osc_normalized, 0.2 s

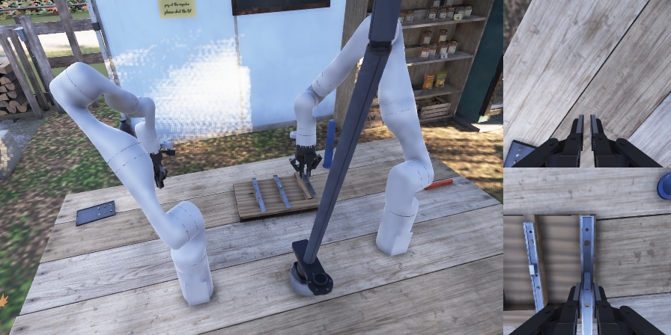R 408 -154 865, -1 -2 -100, -8 -100 2, 15. L 505 424 881, -6 0 -100, -81 -58 5, 9. Camera -545 268 1596, 81 -17 -56, -24 -97 -5

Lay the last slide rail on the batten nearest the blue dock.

[0.001, 0.018, -0.137, 0.002, -0.007, 0.014, 1.00, 0.045, 0.276, -0.027, 0.018, 0.002, 0.329, 0.77]
